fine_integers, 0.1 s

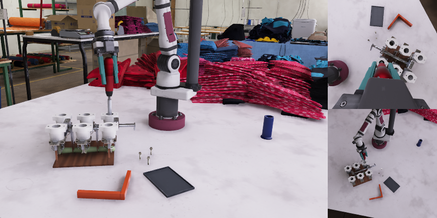R 333 -78 261, 15 21 -97, 83 -56 0, 35. Camera 1215 547 495, -87 -40 -30, -43 90 3
33342,-7756,26100,-26509,-14039,-3534,3461

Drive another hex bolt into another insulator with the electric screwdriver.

33297,-7838,25907,-26510,-14039,-3520,2472
